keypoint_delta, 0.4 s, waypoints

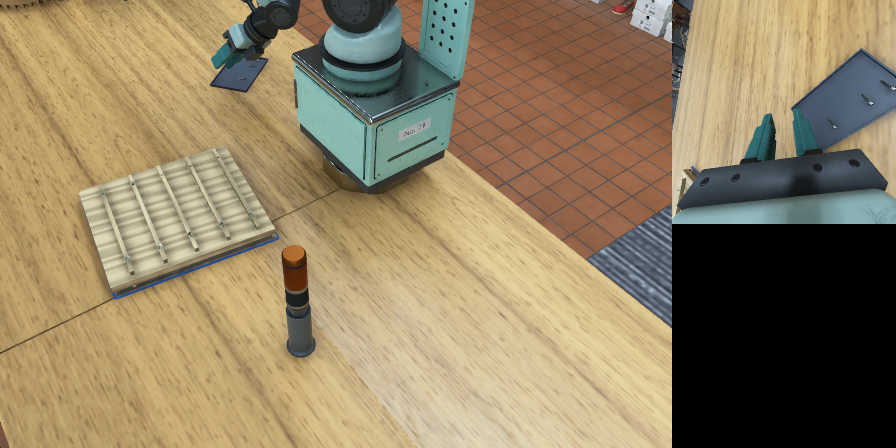R -270 835 1318, -69 71 17, 60 42 68, 27. Camera 912, 0 73 69, 100 1 0

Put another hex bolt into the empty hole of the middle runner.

R556530558498497513480465535
